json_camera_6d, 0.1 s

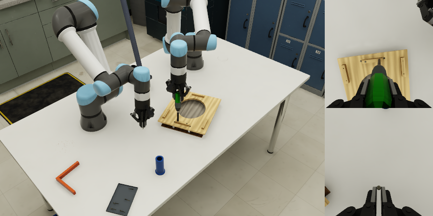R -99 75 1568, -1 85 53, -86 26 -44, 6. L 80 -59 1562, 2 77 64, -85 -32 41, 30. Camera 1202, -3 -76 -65
{"right": {"position": [-0.099, 0.075, 1.568], "rotation": [0.514, 0.461, -0.723, -0.857, 0.262, -0.443], "gripper": 0.006}, "left": {"position": [0.080, -0.059, 1.562], "rotation": [-0.523, 0.556, -0.646, -0.852, -0.319, 0.414], "gripper": 0.030}}

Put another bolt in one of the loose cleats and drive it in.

{"right": {"position": [-0.088, 0.041, 1.596], "rotation": [0.452, 0.360, -0.816, -0.889, 0.255, -0.380], "gripper": 0.006}, "left": {"position": [0.080, -0.057, 1.564], "rotation": [-0.523, 0.554, -0.648, -0.852, -0.322, 0.412], "gripper": 0.018}}
